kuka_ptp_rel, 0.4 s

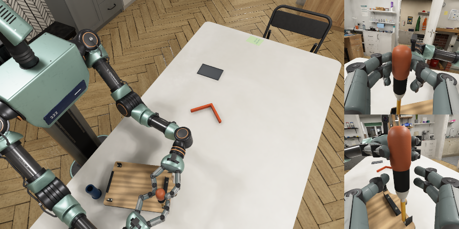R joints 39 12 55 98 -86 5, 651 -118 218, 19 98 -2, 98 -19 -2, 44, tips 0 -31 145, 12 30 147, -12 30 146. L joints 41 -12 57 78 -75 12, 652 -104 265, 15 -99 0, -99 -15 4, 27, tips 0 22 144, 12 -22 146, -12 -23 146. Torso joints 671. Base. Camera 833 -250 1088, -32 46 -83, 86 51 -5

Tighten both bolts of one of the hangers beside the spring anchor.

R: GRIP(43.9)
L: GRIP(12.2)
